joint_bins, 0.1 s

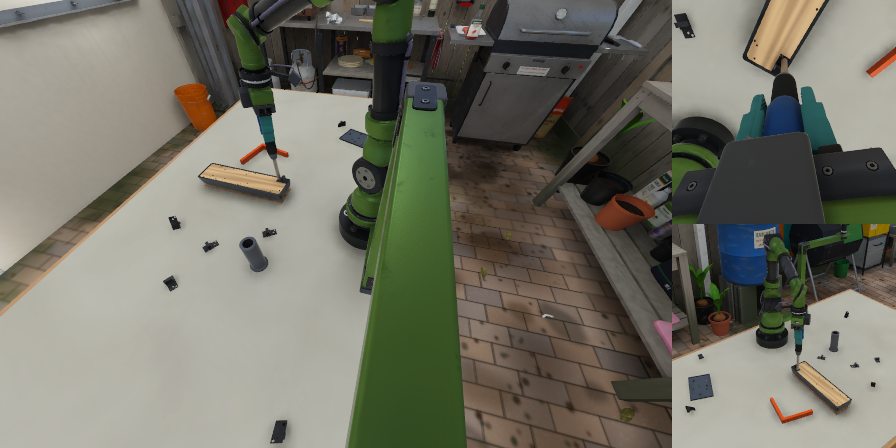R joints 30 -1 12 114 -19 76 -78, 313 -94 211, 5 2 -100, 60 -80 1, 34. Camera -3 427 540, 14 -60 -78, -97 -23 0

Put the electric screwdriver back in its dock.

128 128 128 128 128 129 128 66
